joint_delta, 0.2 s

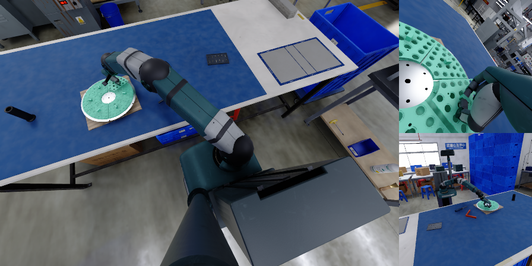R joints -34 62 55 23 -4, 700 443 37, 8 1 -100, 80 60 7, 0, tips 18 36 106, 19 54 107, 7 44 65. Torso joints 510. Base. Camera -7 155 676, 34 -12 -93, -33 -95 0

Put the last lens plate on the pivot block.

R499505493506498500t500502499i500496498m500500500 B500500500
